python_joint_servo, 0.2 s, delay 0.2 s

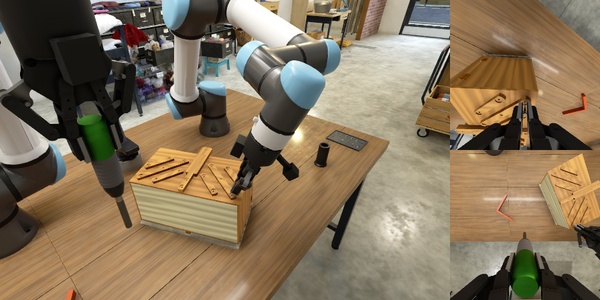R joints 6 6 67 72 89 6, 555 -229 461, -1 1 -100, 0 100 1, 31. L joints 19 25 77 88 73 -133, 560 29 212, -34 -20 -92, 50 -87 0, 6. Camera 854 -306 619, -58 58 -57, 72 70 -3
right.servo_j([0.110, 0.099, 1.170, 1.258, 1.561, 0.109])
right.gripper.move(0.031)
left.servo_j([0.335, 0.443, 1.352, 1.527, 1.274, -2.324])
left.gripper.move(0.006)

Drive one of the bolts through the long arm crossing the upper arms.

right.servo_j([0.109, 0.101, 1.166, 1.253, 1.558, 0.107])
right.gripper.move(0.021)
left.servo_j([0.335, 0.445, 1.358, 1.535, 1.274, -2.324])
left.gripper.move(0.000)
